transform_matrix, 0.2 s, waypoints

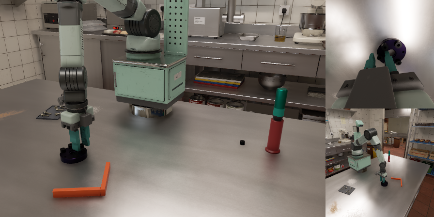R 442 -28 30, 0 0 -100, 99 -11 0, 30. Camera 1084 568 480, -84 -40 -36, -42 91 0
matrix: 0.112 0.994 0.000 0.442 0.994 -0.112 -0.004 -0.028 -0.004 0.000 -1.000 0.030; gripper: 0.030

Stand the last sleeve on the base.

matrix: 0.111 0.994 0.000 0.442 0.994 -0.111 -0.004 -0.028 -0.004 0.000 -1.000 0.039
